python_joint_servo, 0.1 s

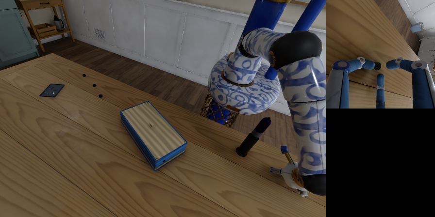R joints -10 70 30 85 2 55 -71, 351 323 22, -60 24 -77, -4 95 32, 30, tips 0 -23 132, 19 11 132, -20 11 133. Torso joints 563. Base. Camera 851 -33 577, -67 -30 -68, -48 87 9
arm.servo_j([-0.183, 1.213, 0.527, 1.491, 0.036, 0.969, -1.237])
arm.gripper.move(0.030)
arm.move_thumb(0.000, -0.023, 0.132)
arm.move_index(0.019, 0.011, 0.132)
arm.move_middle(-0.020, 0.011, 0.133)
torso.move(0.563)
base.move(0.000, 0.000, 0.000)

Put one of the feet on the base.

arm.servo_j([-0.193, 1.221, 0.528, 1.507, 0.037, 0.941, -1.232])
arm.move_index(0.020, 0.011, 0.133)
